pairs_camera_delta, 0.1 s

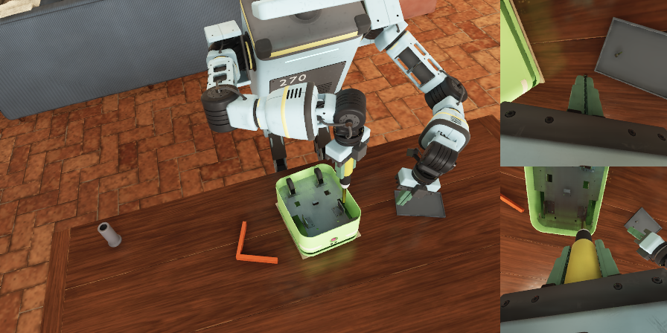R 251 6 978, 16 62 77, 74 -59 33, 36. L 471 106 1165, -19 63 75, 98 20 8, 2. Base. Camera 1862, -13 -63 -77

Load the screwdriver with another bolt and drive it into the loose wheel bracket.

R: position x=+1 y=-8 z=-8 rotation rx=+0.0 ry=+3.9 rz=-3.9 grip=-10 | L: position x=-8 y=+0 z=-4 rotation rx=+3.2 ry=-13.0 rz=-8.2 grip=-2 | base forward=+0 left=+0 turn_left=+0.0
